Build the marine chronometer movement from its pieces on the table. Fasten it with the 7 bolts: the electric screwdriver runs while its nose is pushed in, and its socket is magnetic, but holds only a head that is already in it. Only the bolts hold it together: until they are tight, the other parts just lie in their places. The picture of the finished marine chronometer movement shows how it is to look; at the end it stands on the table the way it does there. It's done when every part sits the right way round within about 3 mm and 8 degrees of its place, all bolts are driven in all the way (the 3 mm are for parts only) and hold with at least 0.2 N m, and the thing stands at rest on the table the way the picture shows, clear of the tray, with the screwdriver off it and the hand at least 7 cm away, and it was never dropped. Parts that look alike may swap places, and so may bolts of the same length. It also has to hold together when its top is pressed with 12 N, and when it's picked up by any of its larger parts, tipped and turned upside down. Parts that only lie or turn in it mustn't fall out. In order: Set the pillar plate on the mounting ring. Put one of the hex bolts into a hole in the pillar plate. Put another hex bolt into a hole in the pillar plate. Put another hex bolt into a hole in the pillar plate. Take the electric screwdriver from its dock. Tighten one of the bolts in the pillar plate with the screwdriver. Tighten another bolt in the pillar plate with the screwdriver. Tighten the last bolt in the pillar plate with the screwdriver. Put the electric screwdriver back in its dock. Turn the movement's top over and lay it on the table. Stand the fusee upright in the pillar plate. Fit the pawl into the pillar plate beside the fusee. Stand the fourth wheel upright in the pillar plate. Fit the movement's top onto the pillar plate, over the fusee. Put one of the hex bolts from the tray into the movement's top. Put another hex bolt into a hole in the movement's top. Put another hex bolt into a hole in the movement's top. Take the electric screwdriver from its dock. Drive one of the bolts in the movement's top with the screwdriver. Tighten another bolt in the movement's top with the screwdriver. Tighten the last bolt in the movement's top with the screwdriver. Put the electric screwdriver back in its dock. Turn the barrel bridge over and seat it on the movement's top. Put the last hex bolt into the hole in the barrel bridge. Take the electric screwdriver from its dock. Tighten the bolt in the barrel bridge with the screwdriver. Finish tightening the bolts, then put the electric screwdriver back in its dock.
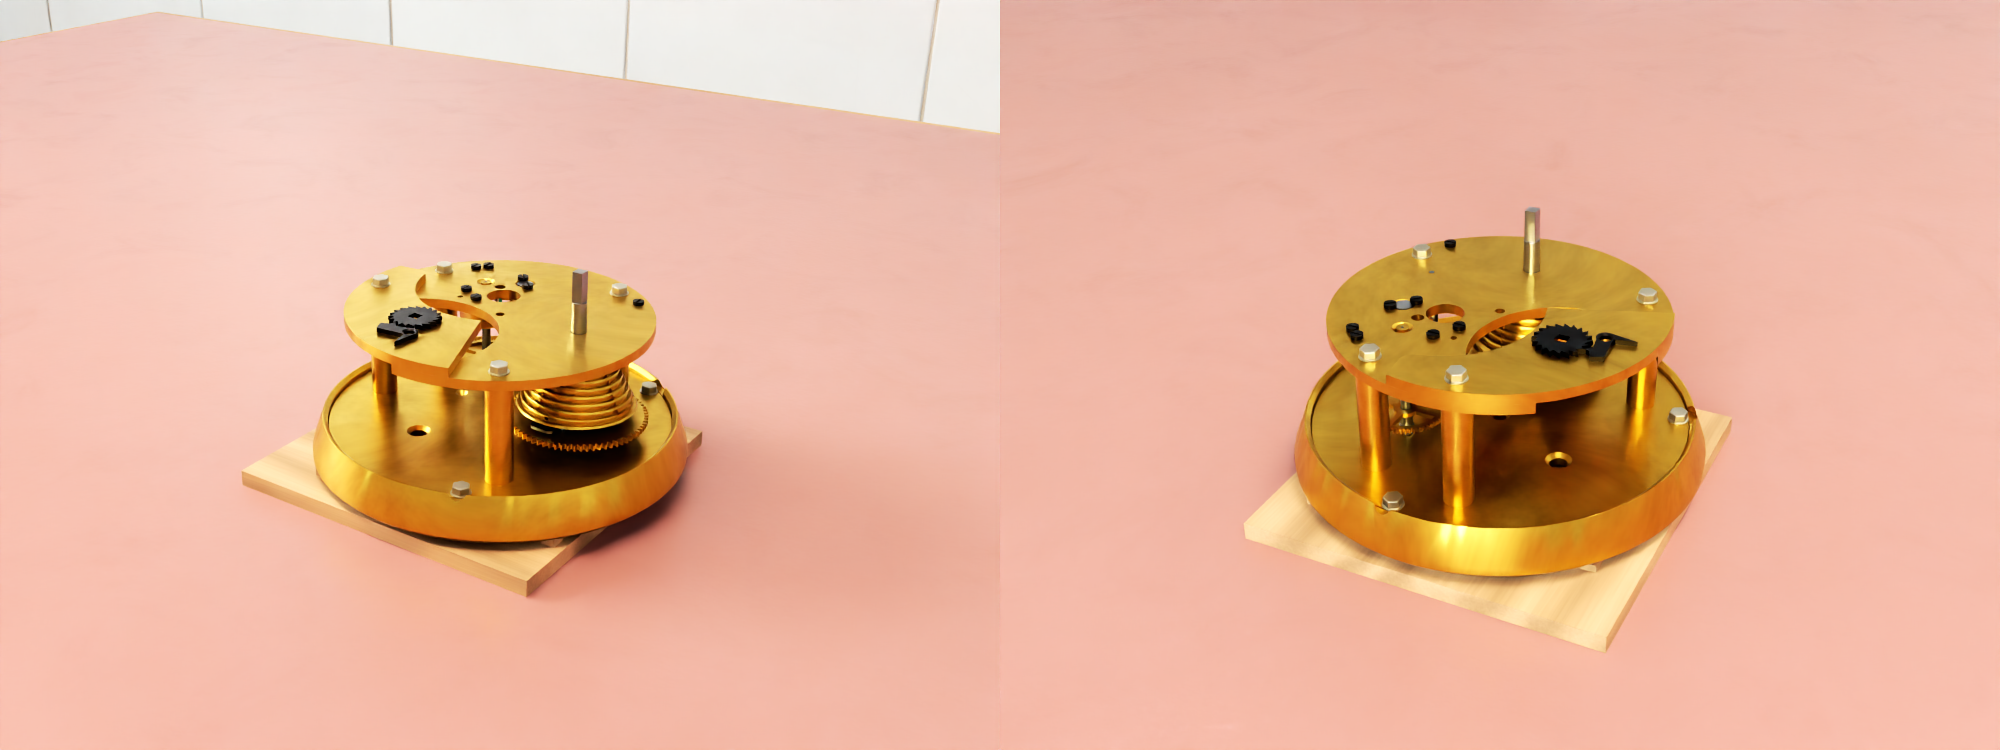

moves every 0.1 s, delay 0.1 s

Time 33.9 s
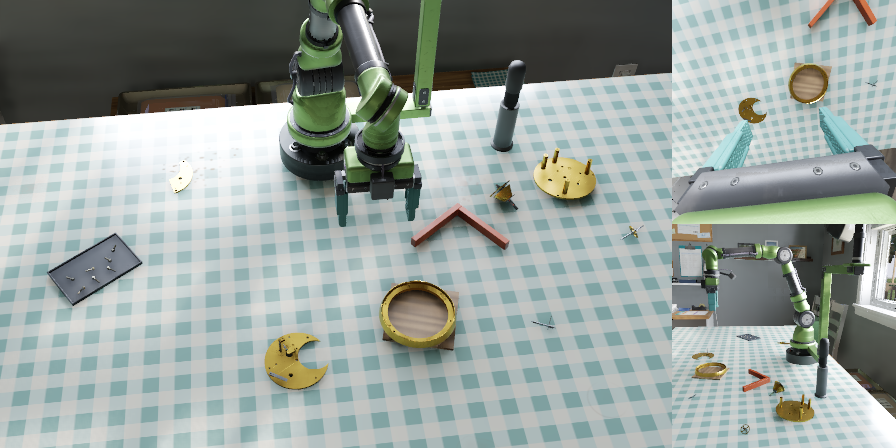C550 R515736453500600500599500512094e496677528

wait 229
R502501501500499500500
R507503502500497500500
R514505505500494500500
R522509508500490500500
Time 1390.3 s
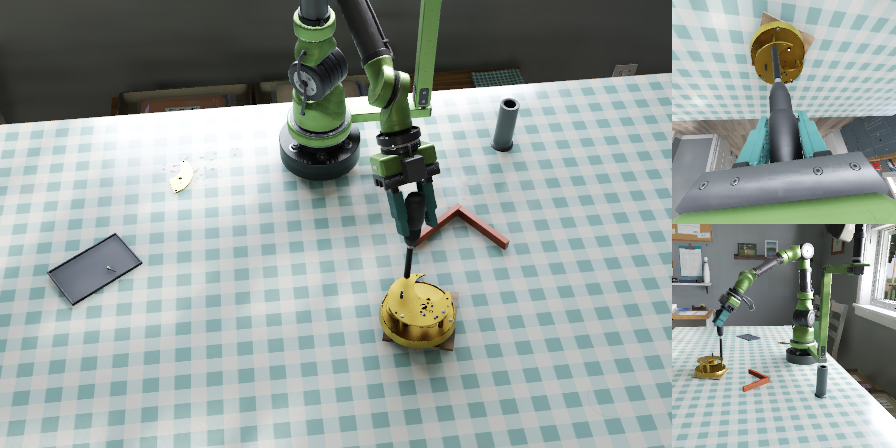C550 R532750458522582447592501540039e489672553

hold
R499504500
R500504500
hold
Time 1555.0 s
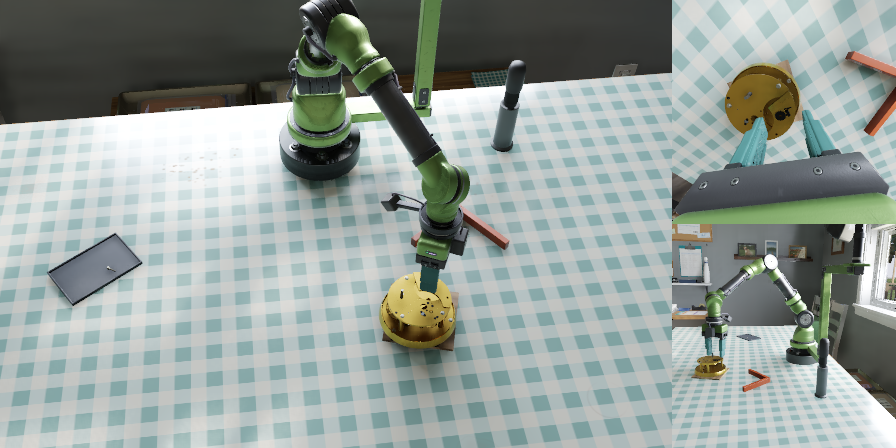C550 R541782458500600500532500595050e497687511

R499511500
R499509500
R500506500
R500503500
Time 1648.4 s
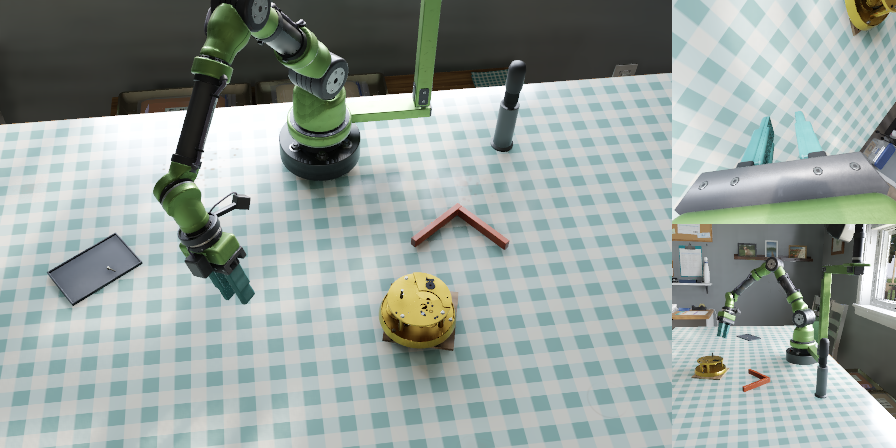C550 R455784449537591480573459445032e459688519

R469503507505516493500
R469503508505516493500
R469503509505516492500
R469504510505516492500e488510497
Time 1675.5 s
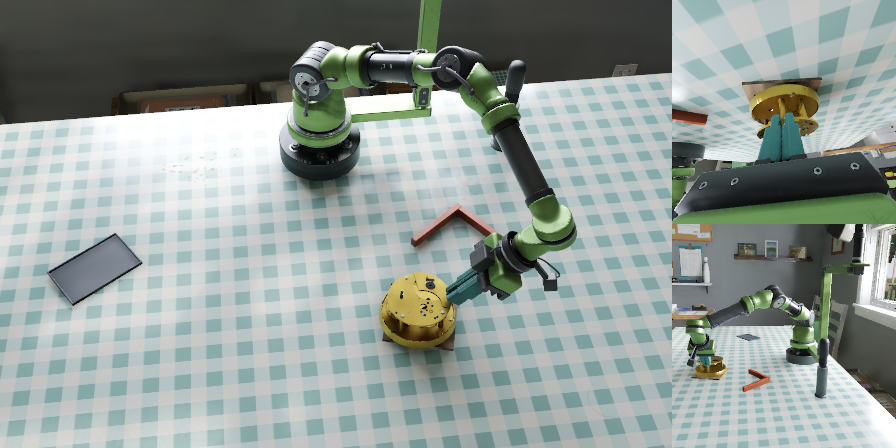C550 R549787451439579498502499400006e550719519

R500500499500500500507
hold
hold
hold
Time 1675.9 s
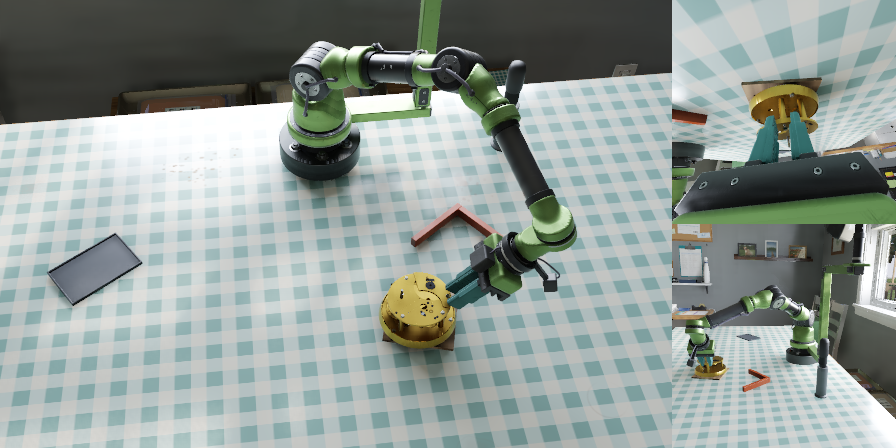C550 R549787451439579498502500400020e550719518

hold
hold
R501499500
R502498500
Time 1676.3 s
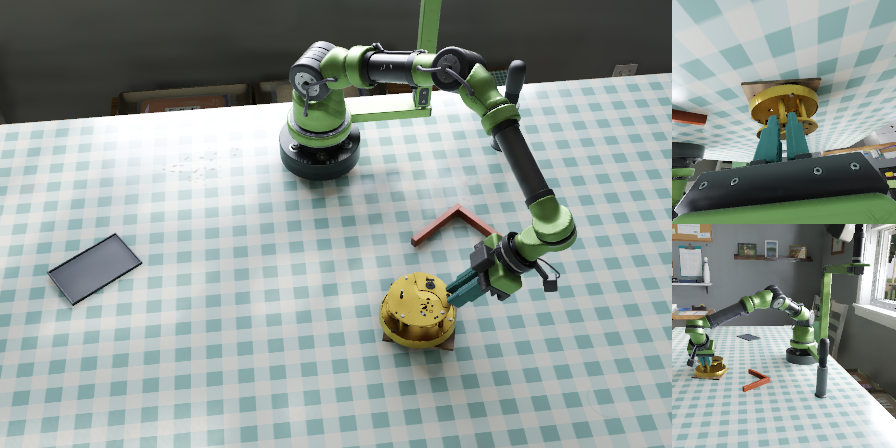C550 R549787451439579498502499400013e550719518

R503495500
R505493500
R506492500
R506491500
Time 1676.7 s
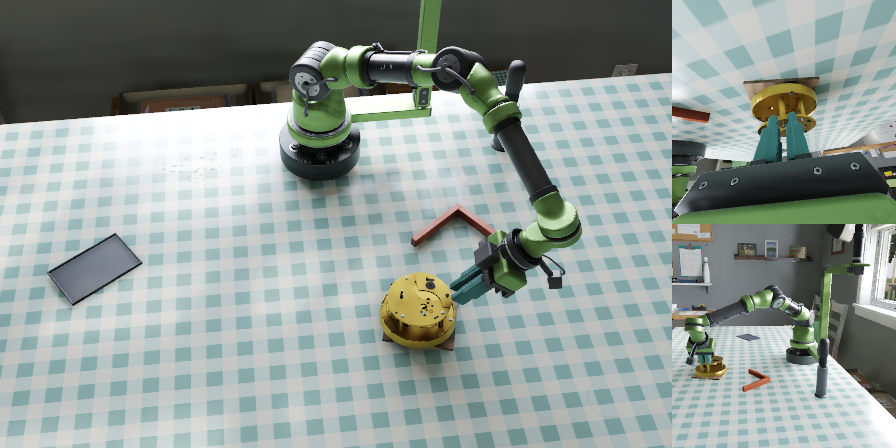C550 R551785451439579498502499400013e550719518

R506492500
R505494500
R503496500
hold
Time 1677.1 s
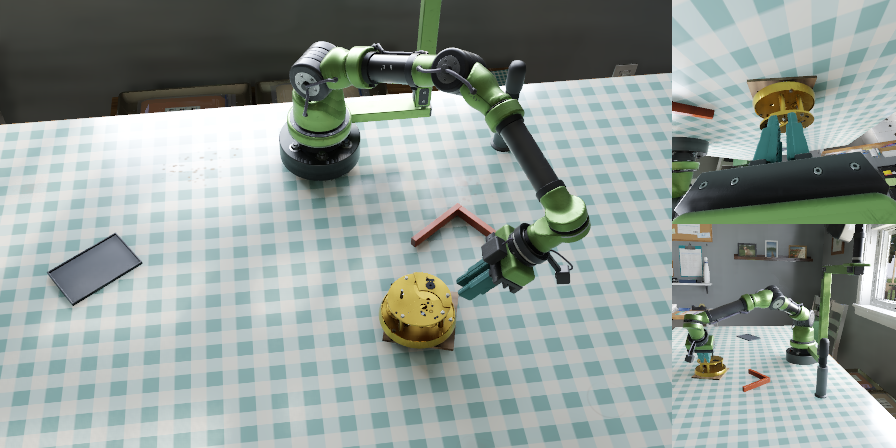C550 R553782451439579498502499400013e550719518

hold
hold
hold
hold
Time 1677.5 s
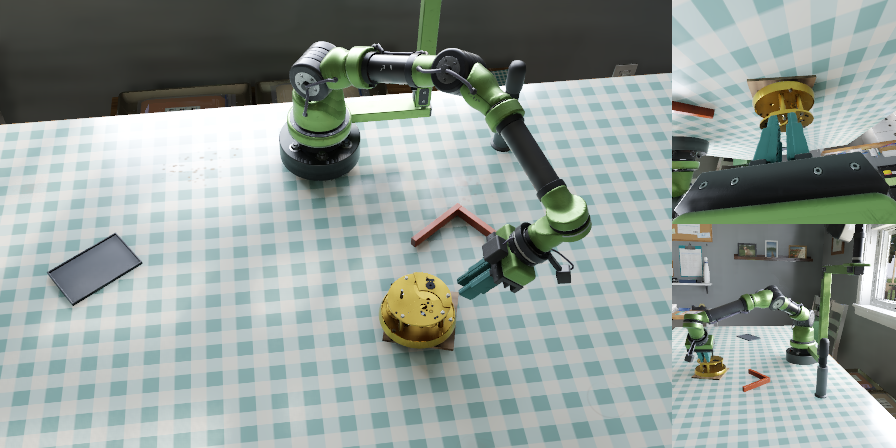C550 R553782451439579498502499400013e550719518

hold
hold
hold
hold
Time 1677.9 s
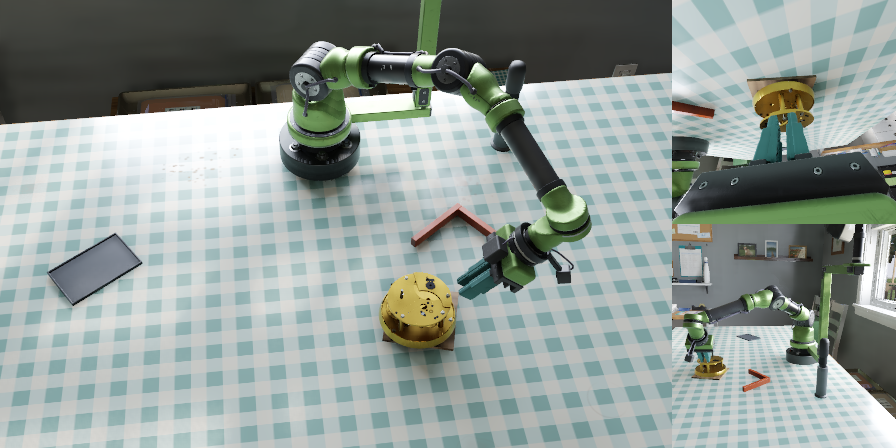C550 R553782451439579498502499400013e550719518

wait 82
R500499501500499499500
R502497503502498499500
R504494505504495499540
R506490508507492498540
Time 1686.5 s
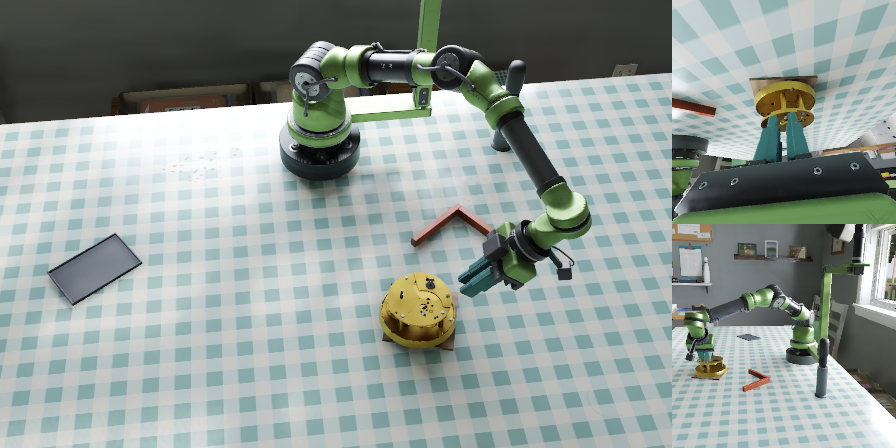C550 R554781452440580498505501400013e550718519

R508486512510490497540
R508484514511488497540
R509484515512487496540
R510485515512487496533
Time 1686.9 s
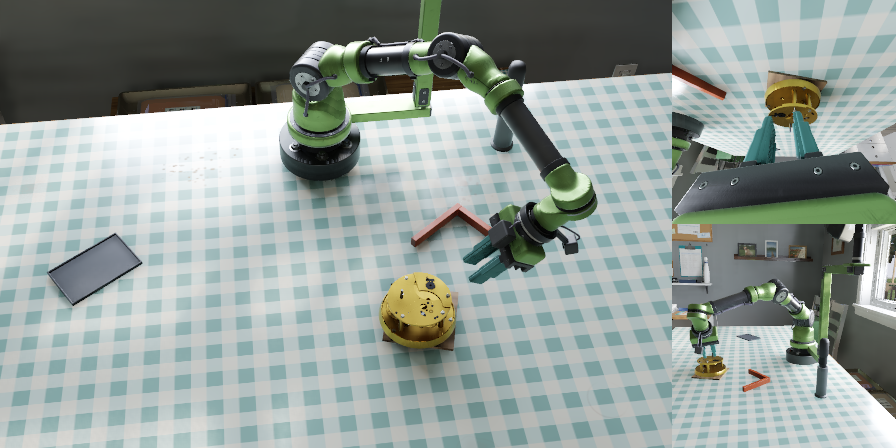C550 R557775457443582500521515404034e548713521

R509486514512486496500e491485502
R509487515511486496500
R509488515511486496500e490486501
R509489515511486495500
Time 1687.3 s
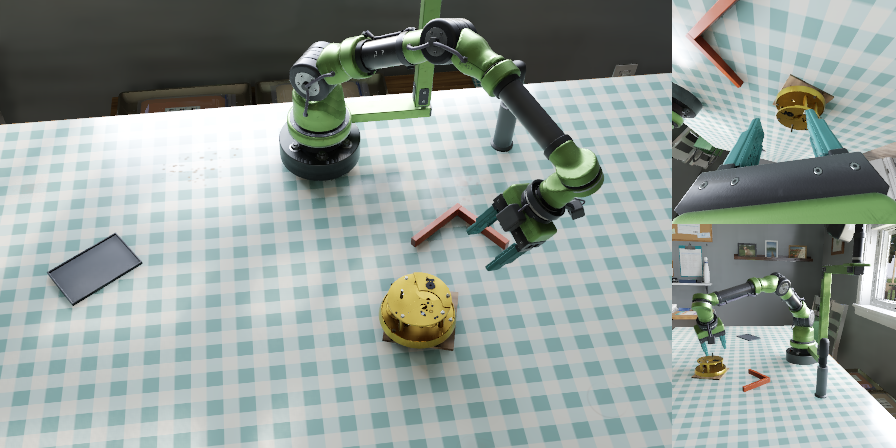C550 R562768465449586504545531416060e544705523

R508490514511486495500
R509491515511486495500
R508491515511486495500
R507491515510486495500
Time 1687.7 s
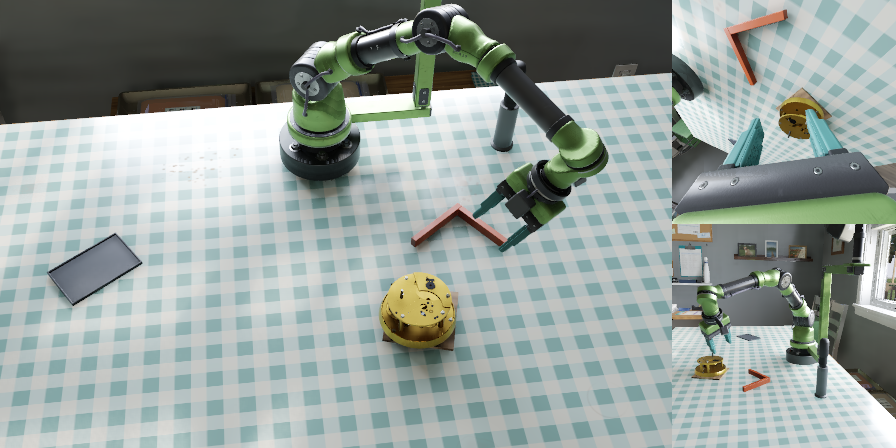C550 R565764470454588507562538431060e542701524

R508491515510486495500
R509491516510485494500
R508491515509485494500
R507491515509485494500
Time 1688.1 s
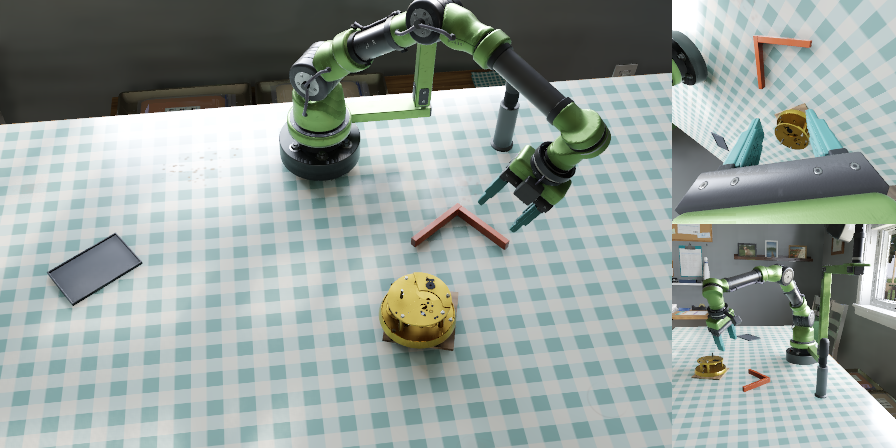C550 R568760477459591511578541453060e539697526

R507492515509485494500
R507493515509485494500
R507494516509485494500
R507493516509485494500
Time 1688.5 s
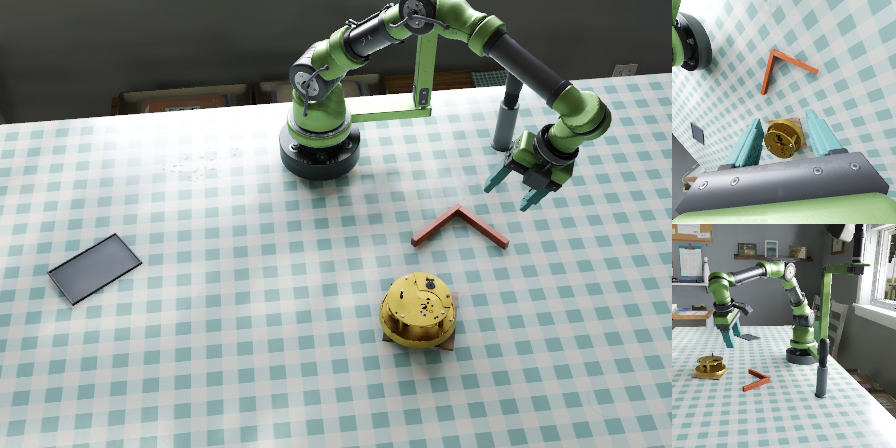C550 R571757484464592514590538478060e536694528

R506493515508485494500
R506493515508485493500
R506494515508485493500
R506494515507485493500
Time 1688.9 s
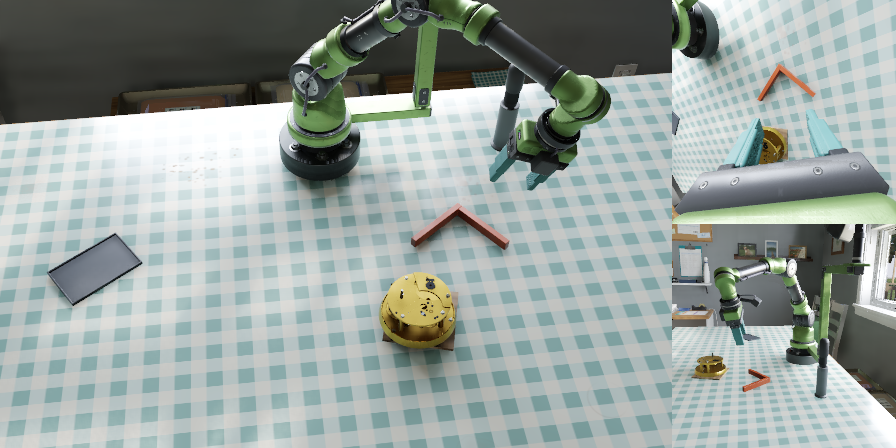C550 R574754491470594519595530504060e533691529

R506494515507485493500
R506494515507484493500
R506494516507484493500
R505494516506485492500
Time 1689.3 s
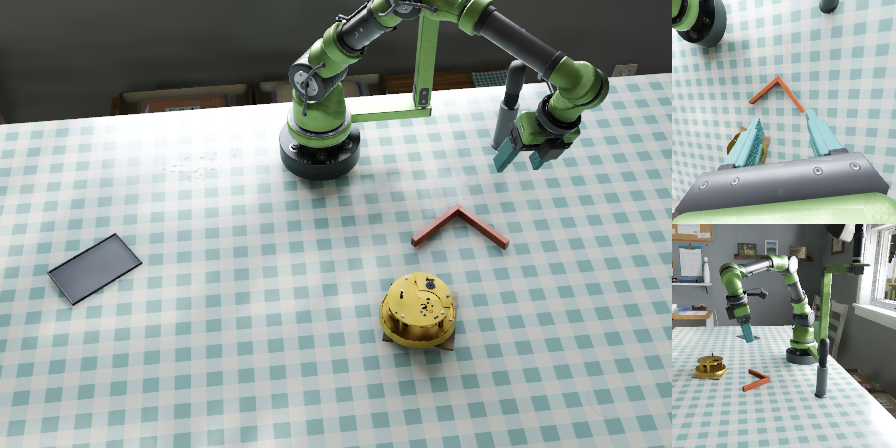C550 R577751498476594522593516533060e529687531

R505495516506485492500
R504496516506484492500
R504496516506484492500
R505495516506485492500
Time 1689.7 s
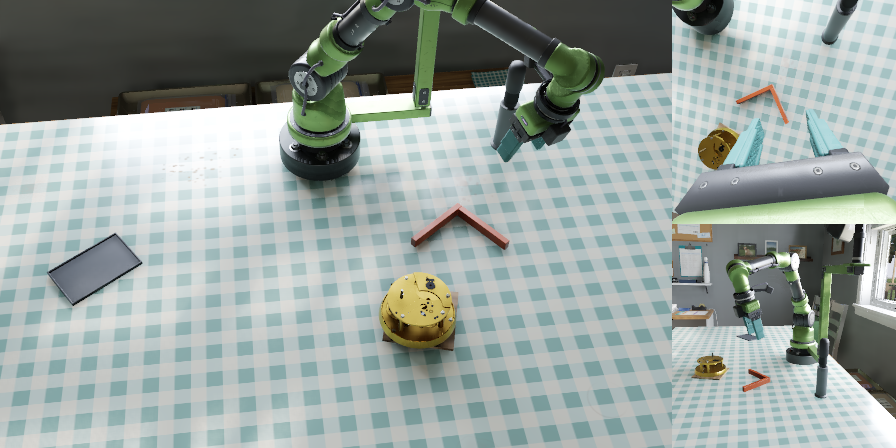C550 R579749505482595526584501555060e525684533

R505496517505485492500
R505496516505484492500
R504496516505484491500
R503497516504485491500
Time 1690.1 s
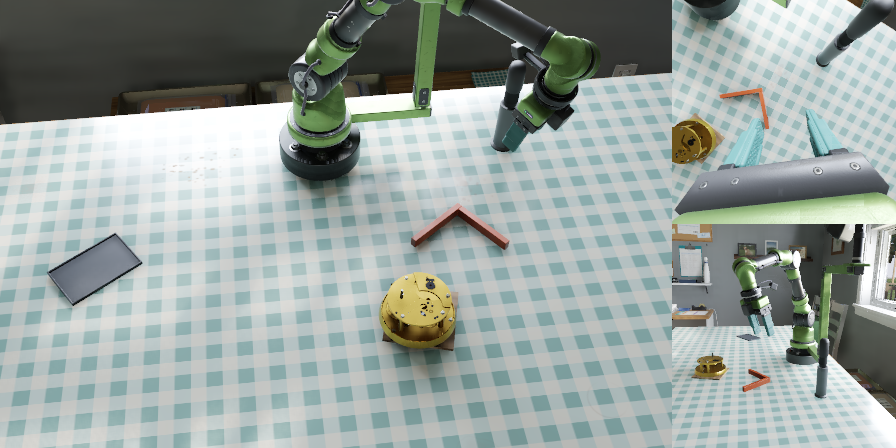C550 R581747511486595529570488571060e523683534

R503498516504485491500
R503498516504484491500
R503497516504484491500
R503497515504485491500
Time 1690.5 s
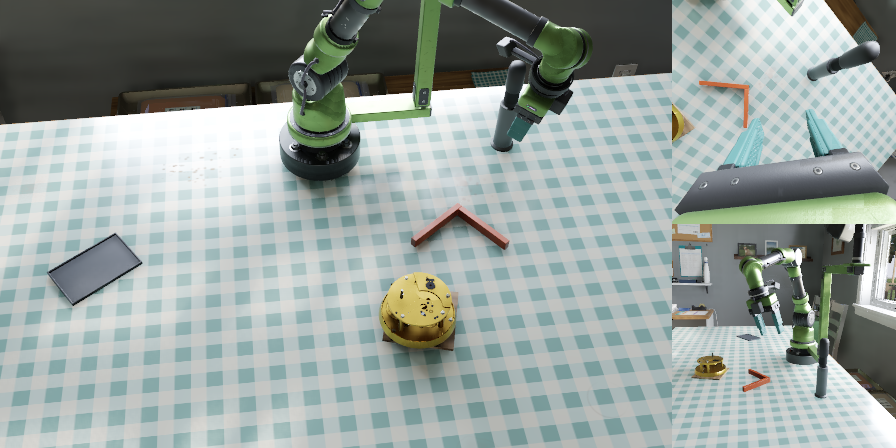C550 R582746519493594533545474585060e518680537

R503498515503485490500
R503498515503485490500
R503498515503485491500
R502499515503485490500
